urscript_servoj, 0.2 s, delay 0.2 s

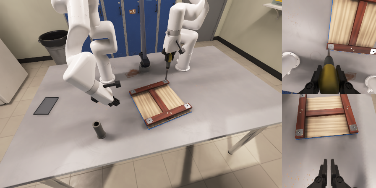R joints 0 -1 -8 138 38 58 -128, 445 -279 127, -5 54 -84, 100 9 -1, 8. L joints 51 -40 1 152 2 68 69, 228 109 226, 0 -2 -100, 31 -95 2, 34. Camera 940 -231 658, -69 14 -71, 22 98 -2
servoj([0.0043, -0.0089, -0.1424, 2.4103, 0.6661, 1.0041, -2.2420]) # right
rq_move(232) # right
servoj([0.8842, -0.7022, 0.0209, 2.6487, 0.0326, 1.1840, 1.2034]) # left
rq_move(157) # left

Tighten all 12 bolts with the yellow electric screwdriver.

rq_move(229) # right
servoj([0.8834, -0.7014, 0.0211, 2.6583, 0.0338, 1.1729, 1.2018]) # left
rq_move(255) # left
